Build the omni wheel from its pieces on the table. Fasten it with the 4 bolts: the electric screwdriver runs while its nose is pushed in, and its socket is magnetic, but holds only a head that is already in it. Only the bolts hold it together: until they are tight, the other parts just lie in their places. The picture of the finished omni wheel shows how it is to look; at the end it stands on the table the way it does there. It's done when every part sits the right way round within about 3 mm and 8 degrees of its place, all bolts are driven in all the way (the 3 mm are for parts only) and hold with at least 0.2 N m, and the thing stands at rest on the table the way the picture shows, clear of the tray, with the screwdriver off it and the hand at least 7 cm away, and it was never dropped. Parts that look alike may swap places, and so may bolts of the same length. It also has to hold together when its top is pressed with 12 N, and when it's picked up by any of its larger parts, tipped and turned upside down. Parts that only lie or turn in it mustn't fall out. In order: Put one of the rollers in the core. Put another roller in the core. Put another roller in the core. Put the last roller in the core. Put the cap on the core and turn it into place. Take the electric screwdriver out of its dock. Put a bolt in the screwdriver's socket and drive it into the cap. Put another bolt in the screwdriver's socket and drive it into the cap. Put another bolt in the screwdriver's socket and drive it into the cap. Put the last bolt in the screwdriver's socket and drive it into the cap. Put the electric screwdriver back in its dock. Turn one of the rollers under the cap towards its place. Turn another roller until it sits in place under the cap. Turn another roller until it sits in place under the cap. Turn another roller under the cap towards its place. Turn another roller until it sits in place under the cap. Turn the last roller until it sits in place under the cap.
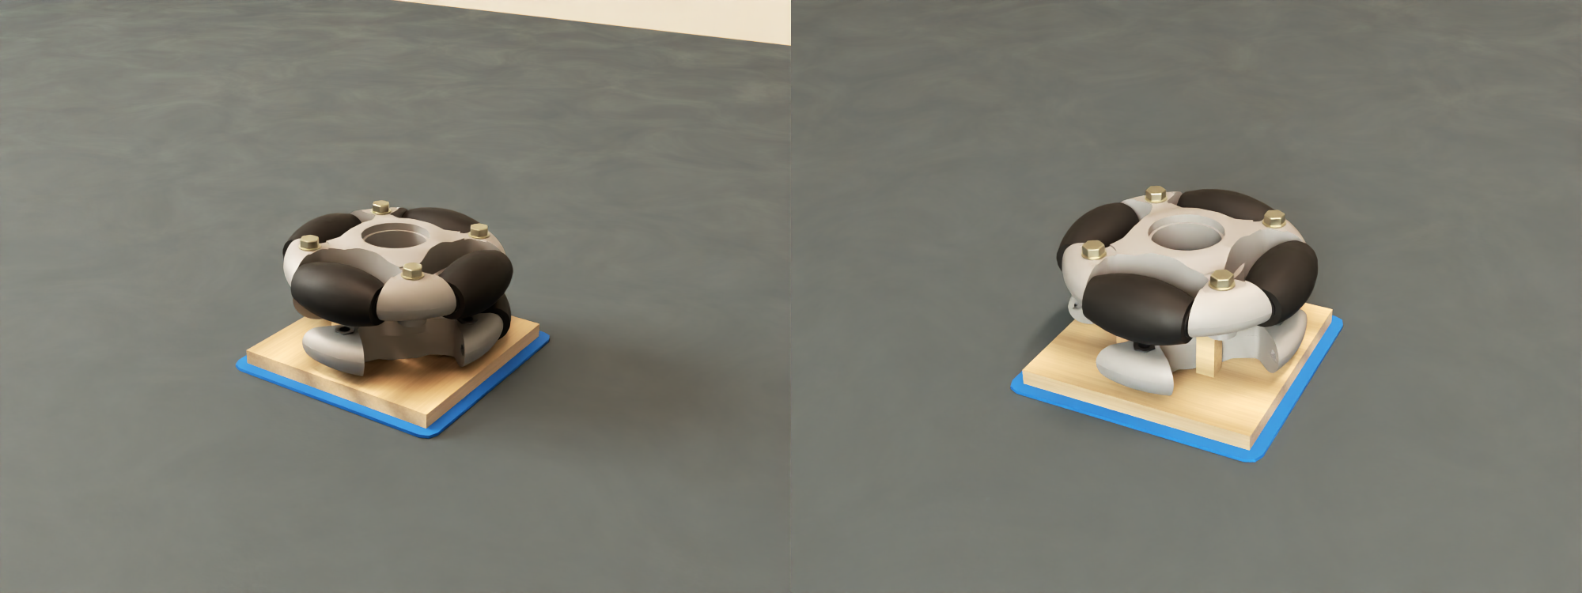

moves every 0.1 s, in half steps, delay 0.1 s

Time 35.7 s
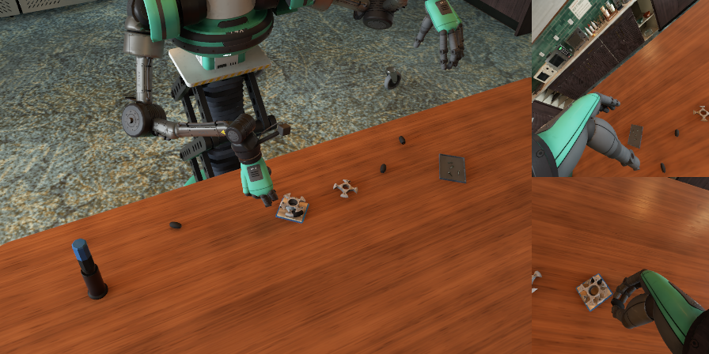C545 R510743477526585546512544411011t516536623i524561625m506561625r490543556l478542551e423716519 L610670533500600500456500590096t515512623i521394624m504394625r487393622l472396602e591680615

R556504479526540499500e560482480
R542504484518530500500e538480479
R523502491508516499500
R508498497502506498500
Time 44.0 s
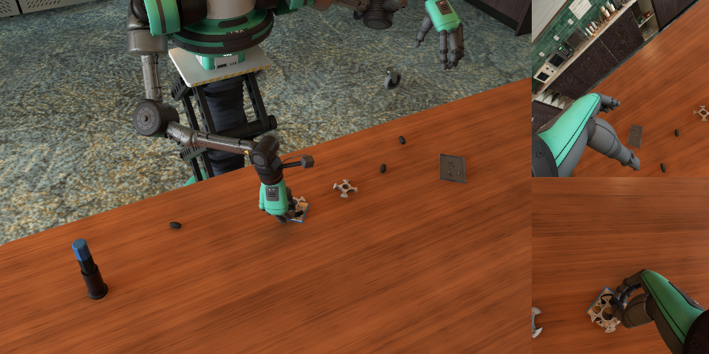C545 R520753473529580553491558419010t519536623i524561625m507560624r490543556l478542551e432707508 L610670533500600500456500590096t515512623i521394624m504394625r487393622l472396602e591680615

R504510499508500527500t498512496i498492498m499494498
R502508500507500525500
R502506500507500521500t497513495
R502504500506500515500i499492497m500495498
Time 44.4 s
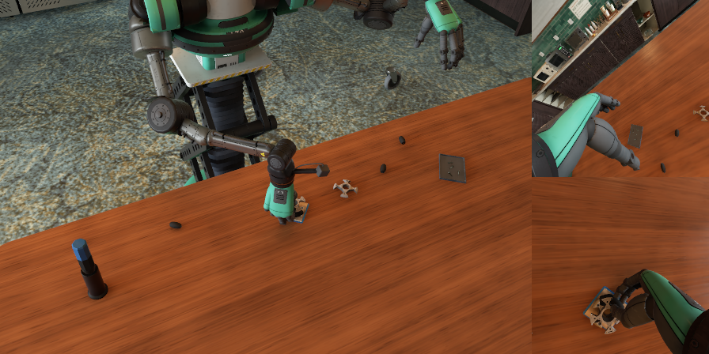C545 R520754473516580557481559422010t519536623i523561626m506560624r490543556l478542551e442702507 L610670533500600500456500590096t515512623i521394624m504394625r487393622l472396602e591680615

R502504500503500510500t497513496
hold
hold
Ri499494498
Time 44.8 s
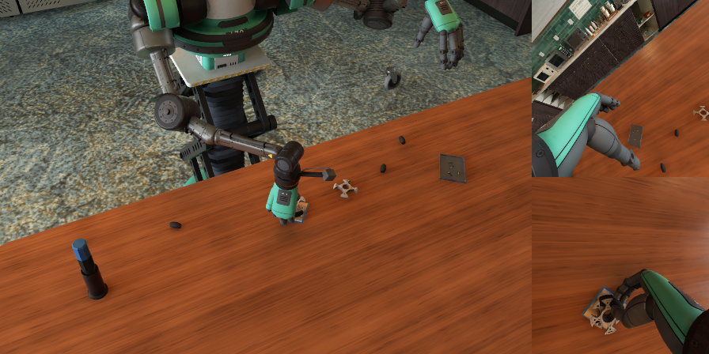C545 R521755473512580558478560423010t517535624i523560625m507560625r490543556l478542551e445700506 L610669533500600500456500590096t515512623i521394624m504394625r487393622l472396602e591680615

hold
Rt498514495
Rt499510497i499496499m500497499
Rt500503499i500499499m500499499
Rt500499500i500501500m500501500
Rt500498500i500501500m500501500
Rt500498500i500502500m500502500
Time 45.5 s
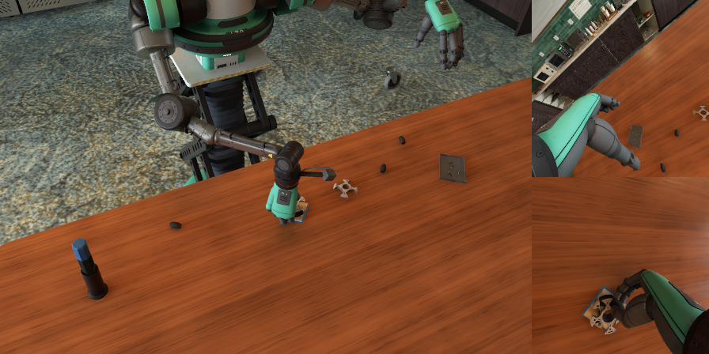C545 R520755473512580558478559423013t518533624i523562625m507561624r490543556l478542551e445700506 L610670533500600500456500590096t515512623i521394624m504394625r487393622l472396602e591680615

Rm500502500
hold
R500500498t499500500
R499502496
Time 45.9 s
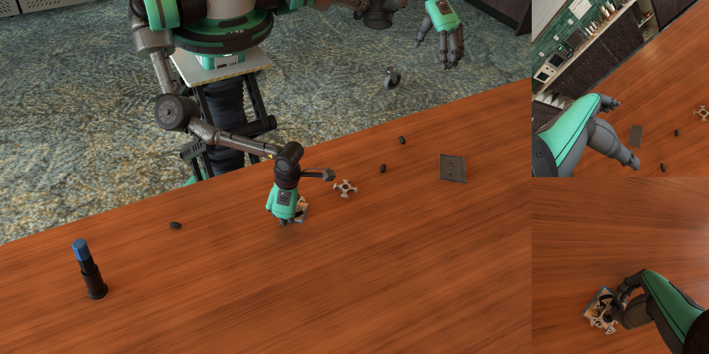C545 R520755473512580558478560423017t518532624i523563625m507563624r490543556l478542551e445700506 L610670533500600500456500590096t515512623i521394624m504394625r487393622l472396602e591680615

R499502496
R497500494
R497500494t499502499
R497502494t499503499
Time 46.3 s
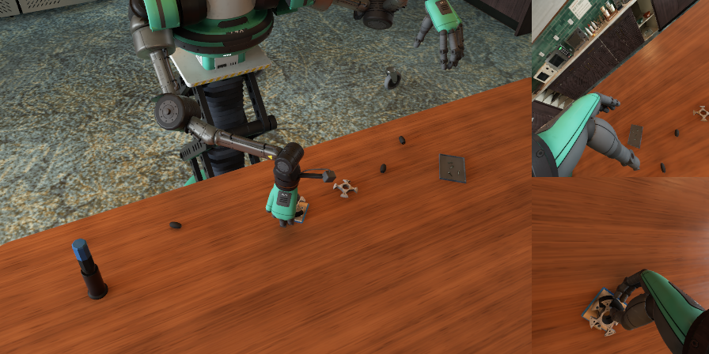C545 R520755472512580558478560423019t517530624i523563625m507563624r490543556l478542551e445700506 L610669533500600500456500590096t515512623i521394624m504394625r487393622l472396602e591680615

R497502496
R497502496t500505499
Rt500506498
R498498500t500505498i500502500m500502500
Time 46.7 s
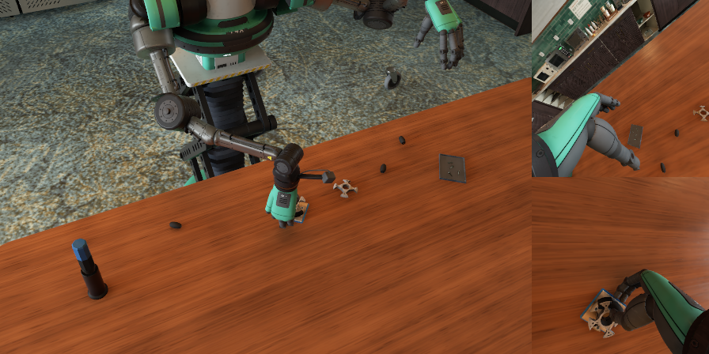C545 R520755471512580558478560423020t517528624i523563625m507563624r490543556l478542551e445700506 L610669533500600500456500590096t515512623i521394624m504394625r487393622l472396602e591680615

R501488504t500506498
R501474508t500502499i500504500m500504500r500499501l500499501
R503452506t499494500i500506500m500507500r500500503e492484485
R501440504t498492501i500504500m500505500r500499504l501498505e488472473
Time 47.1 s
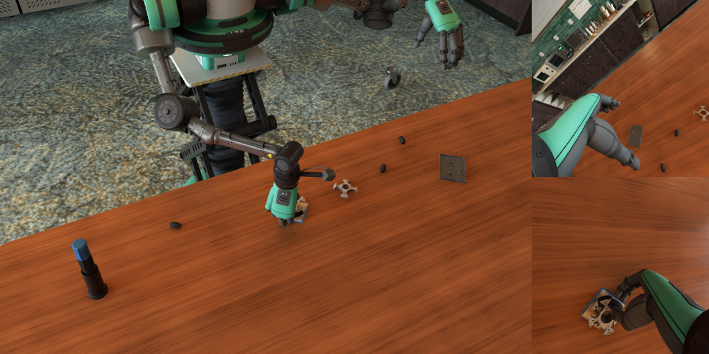C545 R520752472512580558478560423019t517532623i523566625m507566624r490542557l478541551e444699505 L610670533500600500456500590096t515512623i521394624m504394625r487393622l472396602e591680615

R500446502t498489502i500507501m500507501r500498507l501499504e488468473
R498464502t499492501i500505500l501498504
R500482500r500499504l500500504e496484488
R500494500t500497500r500500502l500500504
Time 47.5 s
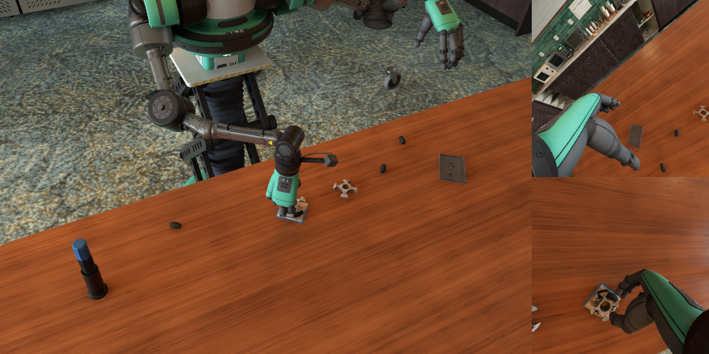C545 R520742473512580558478559423037t515521624i523574625m507573625r490540563l479539556e442694501 L610669533500600500456500590096t515512623i521394624m504394625r487393622l472396602e591680615

Rm500501500r500500502
hold
hold
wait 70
R492498499498500500500
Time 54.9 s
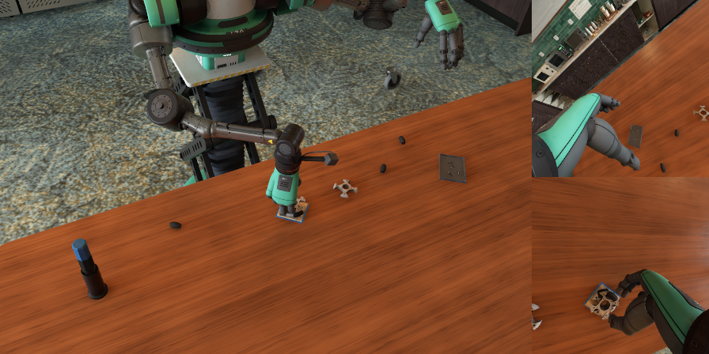C545 R520742473512580558478560423040t515519624i523574625m507574625r490540566l478539560e442694500 L610670533500600500456500590096t515512623i521394624m504394625r487393622l472396602e591680615

R471498498494500501500
R447500495488500504500
R423502494482500504500
R406502494480498505500m500501500
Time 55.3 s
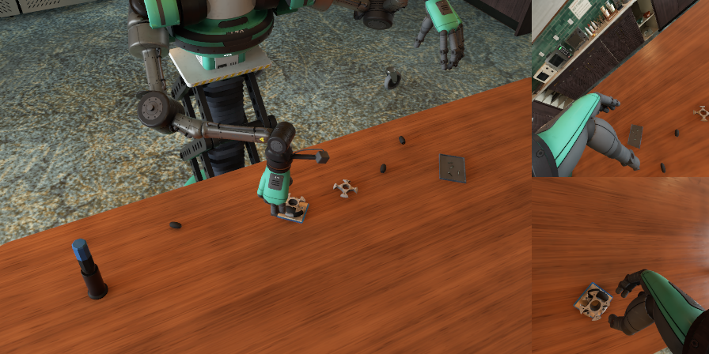C545 R510742471511585551477552418040t515519624i523574625m507574625r490540566l478539560e431696500 L610670533500600500456500590096t515512623i521394624m504394625r487393622l472396602e591680615

R398502493478498505500
R398502491478498505500t500499500i500501500
R398504493478500505500
R398504493478500505500e399484513
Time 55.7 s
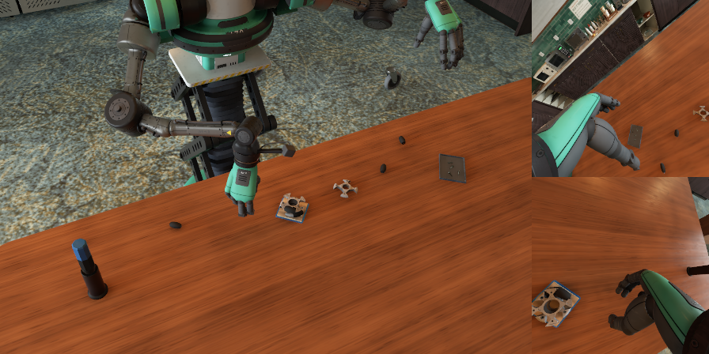C545 R488743469508593536476537410042t515519624i523575625m507575625r490540566l478539560e409697501 L610670533500600500456500590096t515512623i521394624m504394625r487393622l472396602e591680615

R398500491476498505500
R398500491476498505500
R400500493478500505500
R400502495479500507500t500499500i500501500m500501500
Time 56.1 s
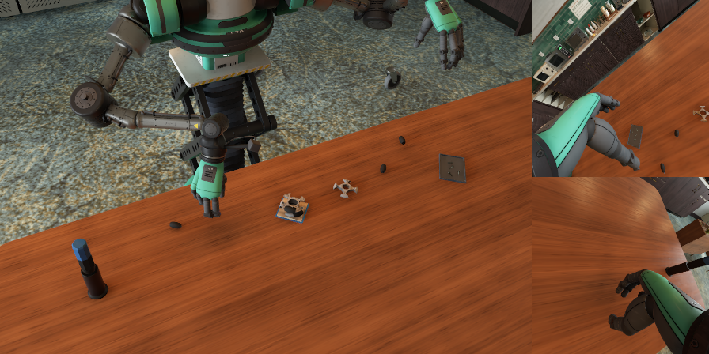C545 R467743466505598520476520405042t515518624i523575625m507575625r490540566l478539560e388692506 L609669533500600500456500590096t515512623i521394624m504394625r487393622l472396602e591680615

R402502495479500507500
R407506496478500505500
R419512496480498505500
R437522496484498504500
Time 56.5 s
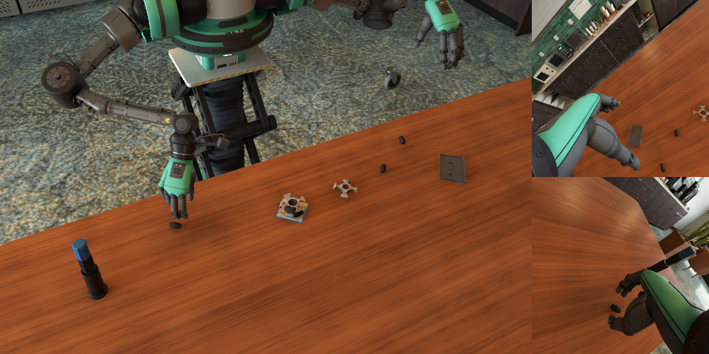C545 R445745465500600503477503403044t515518624i523576625m507576626r490540566l478539560e372681514 L609669533500600500456500590096t515512623i521394624m504394625r487393622l472396602e591680615

R465530496492500501500 L500500500
R488530500
R498518500
hold
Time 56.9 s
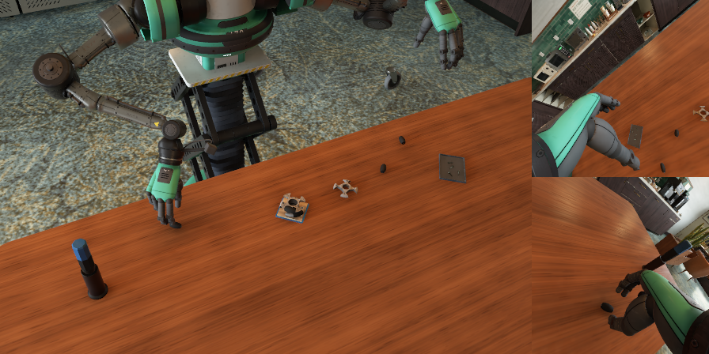C545 R442750464500600501476501403044t515518624i523576625m507576626r490540566l478539560e370680516 L610670533500600500456500590096t515512623i521394624m504394625r487393622l472396602e591680615

R500500500
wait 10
R500508500500498500500t500504500i500496500m500496500
R500524500500494500500t500505500i500498500m500497499
R500536500500492500500t501509499i500496500m499495499r500500498l501500498
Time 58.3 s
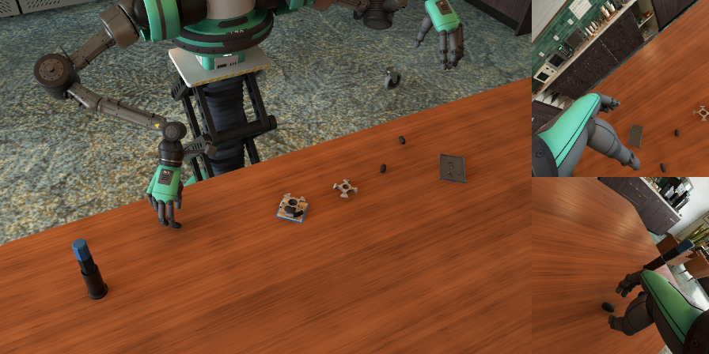C545 R443752464500600501478501402039t515520624i523574625m507574625r490540566l478539560e370681516 L610670533500600500456500590096t515512623i521394624m504394625r487393622l472396602e591680615

R500536500500494500500t501514497i500494499m499493498r500500497
R500532500t501514497i500493499m500493498l501500497
R500530500t500511498i499493499m500493499r500500497l501500497e506508497
R500522500t499492502i500502501m500503502r500500502l500500502
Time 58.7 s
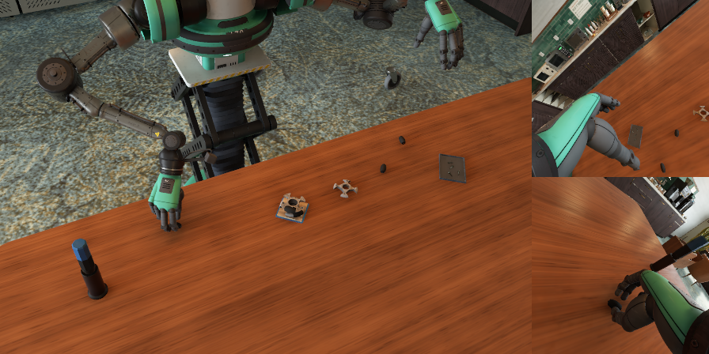C545 R442760464500600501481501402017t516535622i523567624m506566623r490540563l479539557e371683516 L609670533500600500456500590096t515512623i521394624m504394625r487393622l472396602e591680615

Rm500504502r500500502l500500502
Rt499487502i501504501r500501503l500500503
Rt500499501i501498500m500497500r500500502
Rt500504500i500495500m500495500l500500501
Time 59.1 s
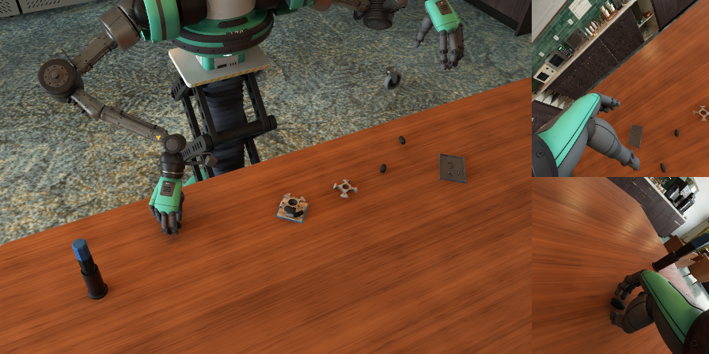C545 R443761464500600501481501402031t515523624i524570625m506569625r490541565l479539559e371683516 L609670533500600500456500590096t515512623i521394624m504394625r487393622l472396602e591680615

hold
Rt500505500i500496500m500495500
Ri500495500m500495500
Rt500503500m500495500
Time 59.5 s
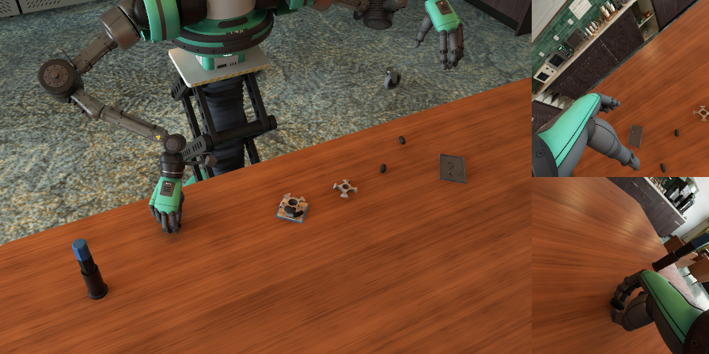C545 R443761464500600501481501402019t515530624i524564625m506563625r490540566l479539560e371683516 L610670533500600500456500590096t515512623i521394624m504394625r487393622l472396602e591680615

Rt500503500i500495500m500495500
Rt500504500i500495500m500495500
Rt500499500i500495500m501500500
Rt500505498i499499499m500498498r500500499
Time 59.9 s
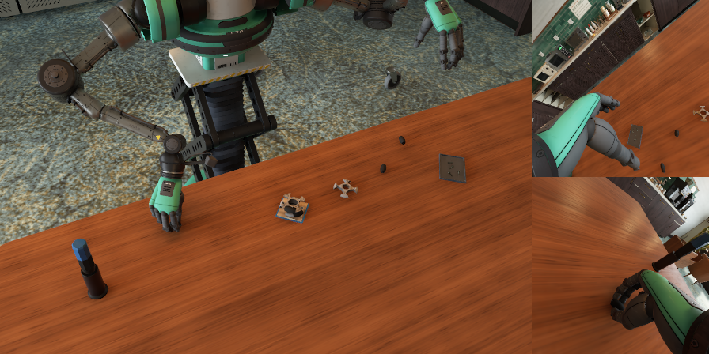C545 R443761464500600501481501402014t515530625i524559626m506559626r490540566l479539560e371683516 L610670533500600500456500590096t515512623i521394624m504394625r487393622l472396602e591680615

Rt501512496i499497498m500495497r500500497l500500497
Rt502517495i499496498m499493497l501500497
Ri499494498r500500497
Rt501514496m499492497r500500497l501501498
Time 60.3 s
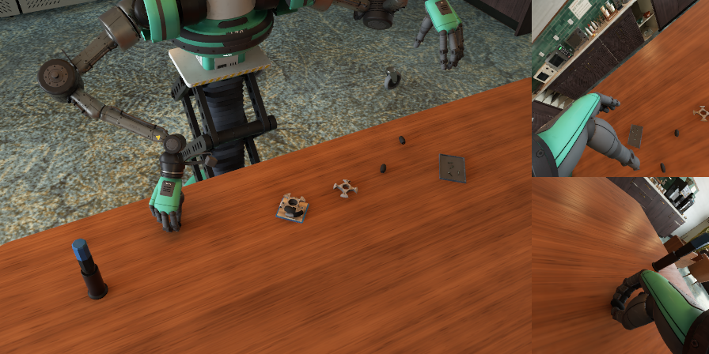C545 R443761464500600501481501402012t516533624i524560625m506560625r490540563l479539557e371683516 L610670533500600500456500590096t515512623i521394624m504394625r487393622l472396602e591680615

Ri499493498l500500498
Rr500500497l500500498
Rr500500497l500500498
Rl500501498
Rr500501497l500501498
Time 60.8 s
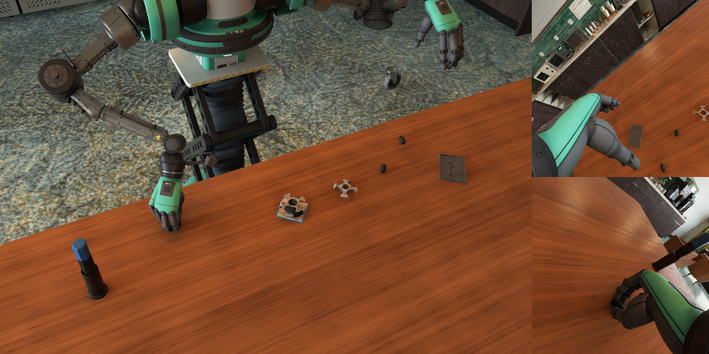C545 R443761464500600501481501402012t516533624i524559625m506559625r490540559l479540554e371683516 L610670533500600500456500590096t515512623i521394624m504394625r487393622l472396602e591680615

Rl500501498
hold
Rr500501499l500501499
Rt500513496l500501499
Rr500501499
Rr499501499
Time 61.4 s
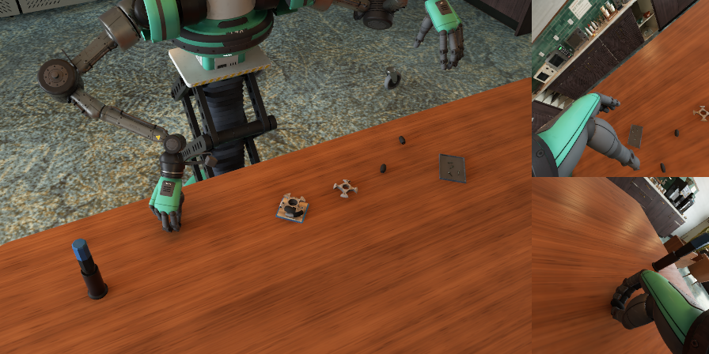C545 R443761464500600501481501402012t515533624i524559625m506559625r490542557l478542551e371683516 L610670533500600500456500590096t515512623i521394624m504394625r487393622l472396602e591680615

R500494500
R498478500r499501499
R498454500
R502430500r500501500
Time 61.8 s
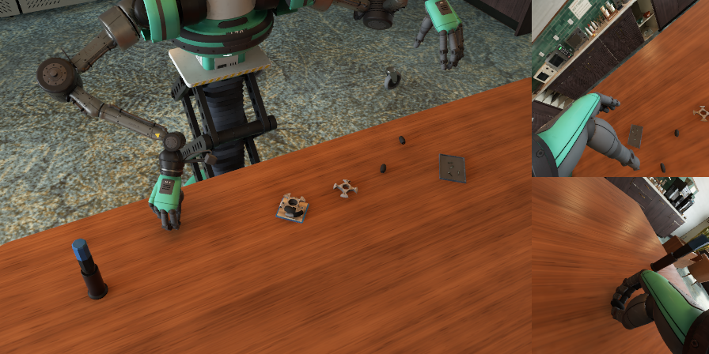C545 R442754464500600501481501402012t515533624i524559625m506559625r489542556l478542551e370681516 L609670533500600500456500590096t515512623i521394624m504394625r487393622l472396602e591680615

R508420503500496500500
R519430506500484500500
R529452508500470502500
R538476509500456502500
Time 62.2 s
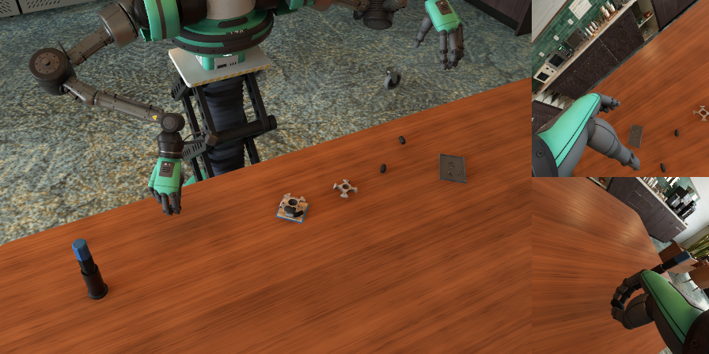C545 R446742465500600500492500400012t515533624i524559625m506559625r490543556l478542551e368676515 L610670533500600500456500590096t515512623i521394624m504394625r487393622l472396602e591680615

R544490512500446500500
R548498514500442498500
R553500517500442498500
R555502517500442500500
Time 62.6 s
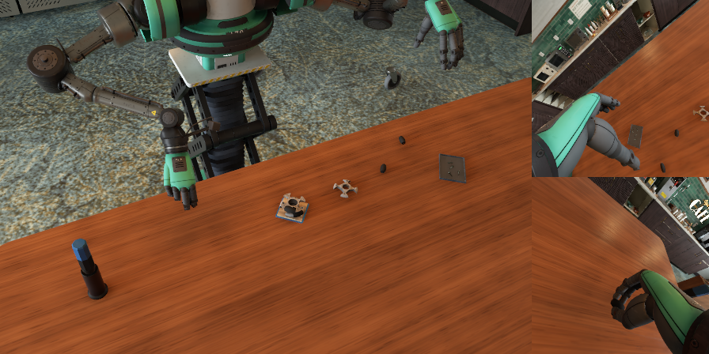C545 R456741468499600500532500405012t515533624i524559625m506559625r490543556l478542551e368675515 L609670533500600500456500590096t515512623i521394624m504394625r487393622l472396602e591680615

R555504517502442500500
R555502517502442498500
R554500515500442498500
R554500515500442498500e522510481
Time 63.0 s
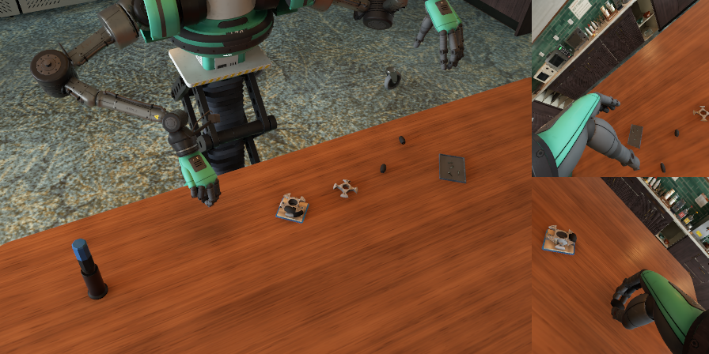C545 R468742472499600500569501427011t515533624i524559625m506559625r490543556l478542551e371677513 L610670533500600500456500590096t515512623i521394624m504394625r487393622l472396602e591680615

R556500515500442498500
R555500517500442498500
R555500519500442500500
R555500517495442505500
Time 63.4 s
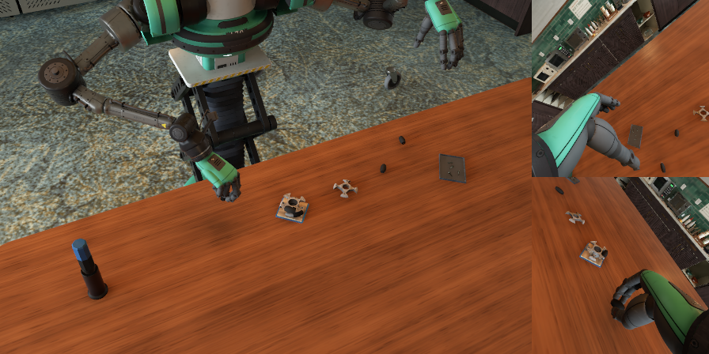C545 R480742475499600500593501462011t515533624i524559625m506559625r490543556l478542551e377681508 L609670533500600500456500590096t515512623i521394624m504394625r487393622l472396602e591680615

R557502519489444509500m500493497
R557504521485448512500
R557502521482448514500
R555500519478448517500
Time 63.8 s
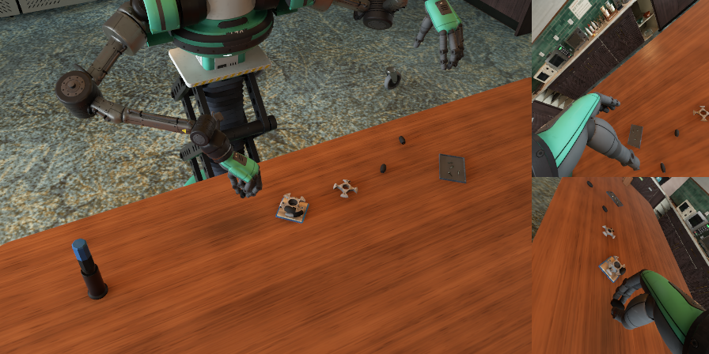C545 R492742479493599488600507501011t515533624i524559625m506559625r490543556l478542551e389686502 L610670533500600500456500590096t515512623i521394624m504394625r487393622l472396602e591680615

R555500521476450517500
R553500519478450517500
R553498519478448517500e571498475
R553500517478448517500t500513496
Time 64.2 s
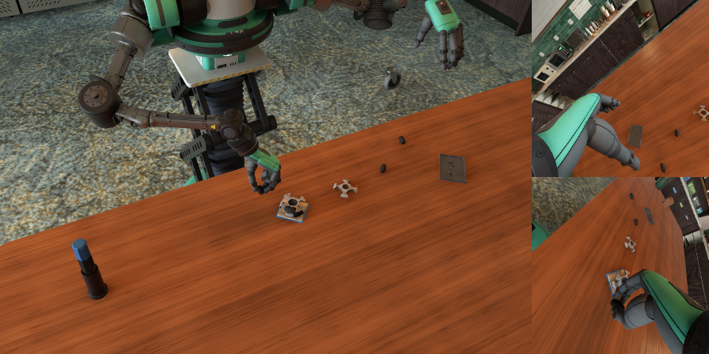C545 R503742483488594468591523536011t515533624i524559625m506559625r490543556l478542551e404688497 L610670533500600500456500590096t515512623i521394624m504394625r487393622l472396602e591680615

R553502517478450515500
R551504520478450515500
R549502520478450517500
R549502520478450517500
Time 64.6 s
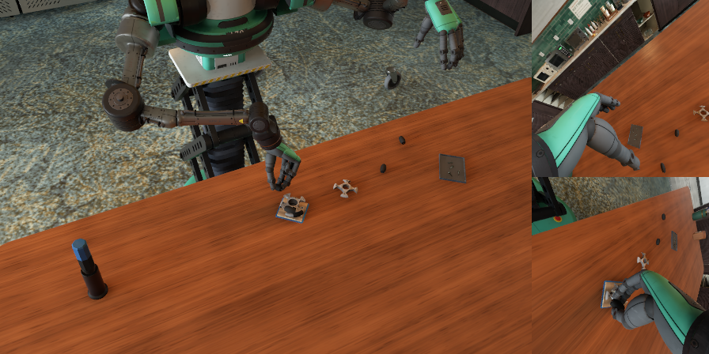C545 R514743486493586450568541561011t515533624i524559625m506559625r490543556l478542551e420687494 L610670533500600500456500590096t515512623i521394624m504394625r487393622l472396602e591680615

R549502520480450517500
R545502518482456514500
R536500515485466510500
R517500508493482505500
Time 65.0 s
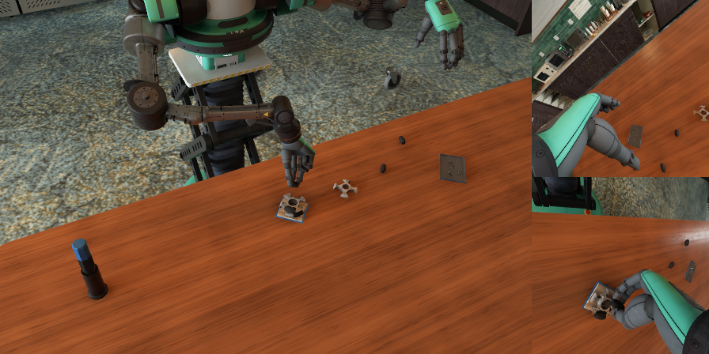C545 R524743489502578438542556572011t515533624i524559625m506559625r490543556l478542551e433685494 L610670533500600500456500590096t515512623i521394624m504394625r487393622l472396602e591680615

hold
hold
R500498500
hold
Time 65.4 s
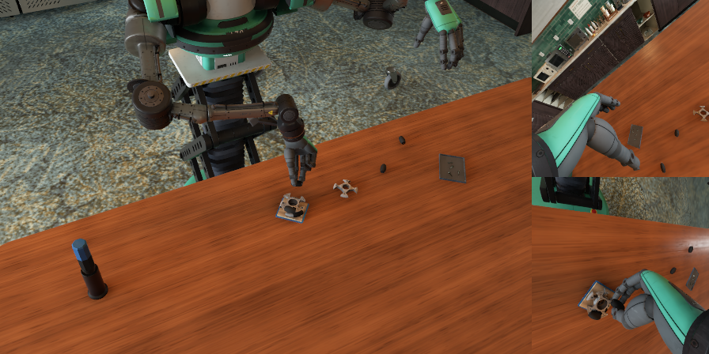C545 R524743489503578437540557572011t515533624i524559625m506559625r490543556l478542551e433685494 L609670533500600500456500590096t515512623i521394624m504394625r487393622l472396602e591680615

hold
R500500502
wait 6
Ri499493497
hold
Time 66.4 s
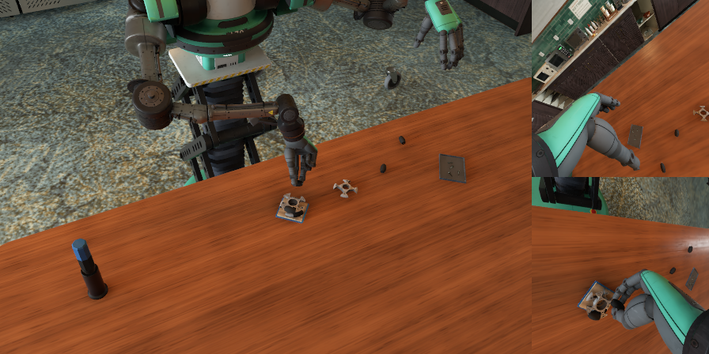C545 R524743489503578437540556572011t515533624i524559625m506559625r490543556l478542551e434685494 L610670533500600500456500590096t515512623i521394624m504394625r487393622l472396602e591680615

hold
hold
Ri498494498
R500504500498498500500
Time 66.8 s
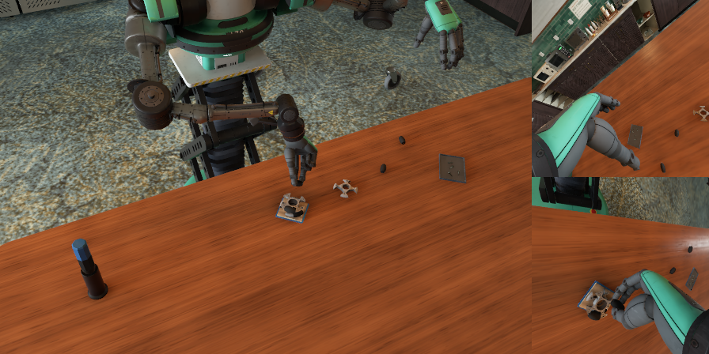C545 R524743489503578437540556572011t515533624i524558625m506559625r490543556l478542551e434685494 L610670533500600500456500590096t515512623i521394624m504394625r487393622l472396602e591680615

R500522498497496496500
R498538498497494494500
R496544499495494495500
R498540500495494495500
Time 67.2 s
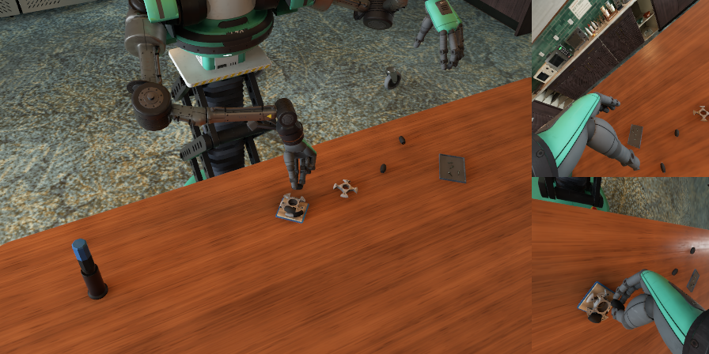C545 R524749489507577436539557572011t515533624i523559625m506559625r490543556l478542551e432688495 L610670533500600500456500590096t515512623i521394624m504394625r487393622l472396602e591680615

R500526500
R498514500
R496508501502500502500
R496506501503500506500
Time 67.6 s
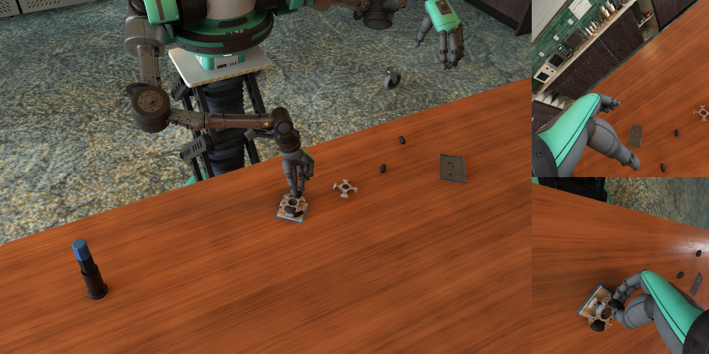C545 R524754489509576435538557573011t515533624i523559625m506559625r490543556l478542551e431689495 L610670533500600500456500590096t515512623i521394624m504394625r487393622l472396602e591680615

R500504502504500514500
R500504500507500519500t502514496
R502504498509500525500
R504504497509500525500
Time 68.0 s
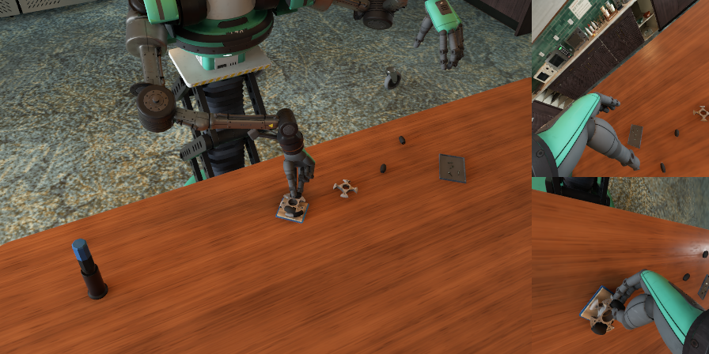C545 R524755489502578438532558575011t514532624i523558625m506559625r490543556l478542551e438688496 L610670533500600500456500590096t515512623i521394624m504394625r487393622l472396602e591680615

R504506497509500523500
R502506498507500521500
R502506498506500515500i500495498m500495498
R502508500503500510500t500515495
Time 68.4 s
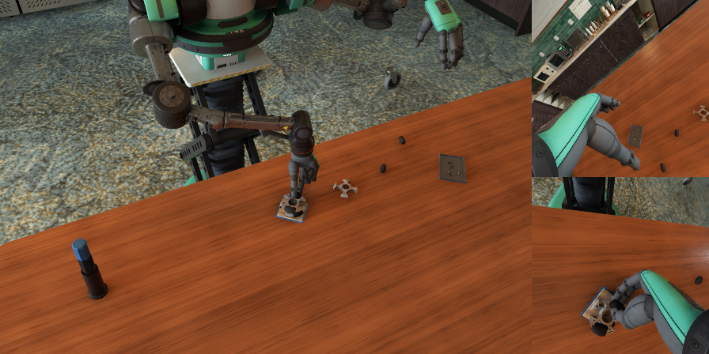C545 R524755489488581443522558578011t516531624i523558625m506557624r490543556l478542551e447687498 L609670533500600500456500590096t515512623i521394624m504394625r487393622l472396602e591680615

R502506500m500496499
Rt499516495i499496499
Rm500498500
hold
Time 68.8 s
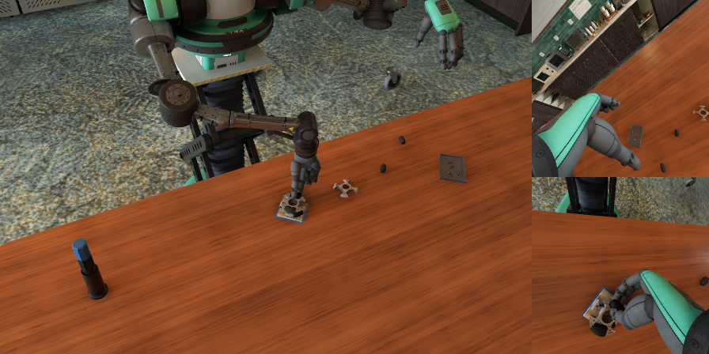C545 R525755489487581443521558578012t517531624i523558624m506557624r490543556l478542551e448687499 L609669533500600500456500590096t515512623i521394624m504394625r487393622l472396602e591680615

Rt498516495m500497499
hold
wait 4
R500504498
R500496498t497516495m500498500e499490496
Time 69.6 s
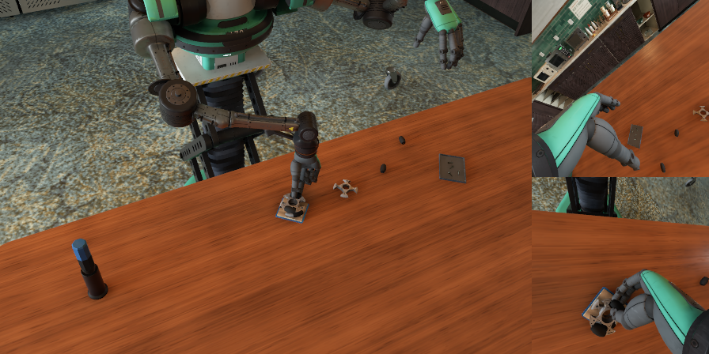C545 R525755489487581443521558578012t516531624i523558625m506557624r490543556l478542551e448687499 L609669533500600500456500590096t515512623i521394624m504394625r487393622l472396602e591680615

R500486498500500498500
R500476498497502490500t498516495m500496499
R500470498496504482500m500493497
R500466500493506477500t502513496m499491496
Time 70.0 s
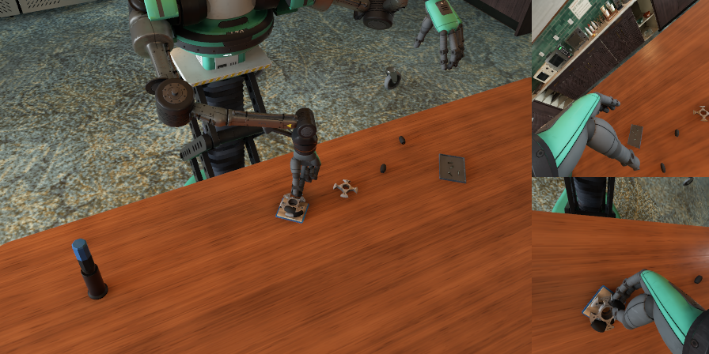C545 R525751489491581442526558577011t513533624i523559625m507560626r490543556l478542551e444685496 L610670533500600500456500590096t515512623i521394624m504394625r487393622l472396602e591680615

R500466502490506473500
R500468502491504475500
R500476500493504481500
R500488500m500492496
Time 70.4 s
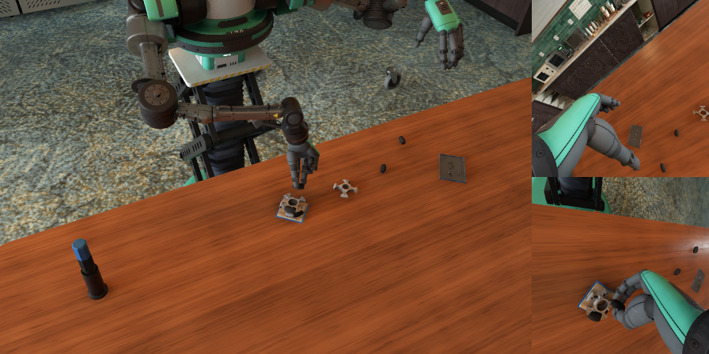C545 R525744489503578437539557572011t513533624i523559625m506560626r490543556l478542551e435684494 L609669533500600500456500590096t515512623i521394624m504394625r487393622l472396602e591680615

hold
Rt502514495
hold
Rt502514496
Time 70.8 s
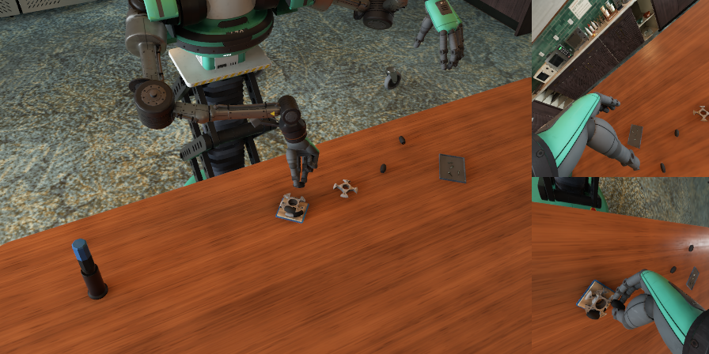C545 R525744489503578437540557572011t514533624i523559625m506560625r490543556l478542551e435684494 L610670533500600500456500590096t515512623i521394624m504394625r487393622l472396602e591680615

Ri499494498
hold
hold
hold
